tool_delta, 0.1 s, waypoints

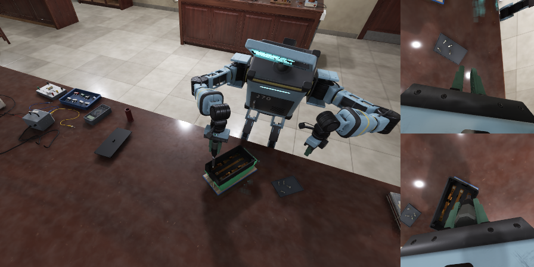R 80 765 632, -6 98 -20, -96 0 29, 29. L 550 788 641, 0 100 0, 80 0 60, 16. Base. Camera 1009, 1 72 70, 100 -1 0

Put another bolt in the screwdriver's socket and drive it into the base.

R499499505500500500490 L500500500500500500500 B500500500
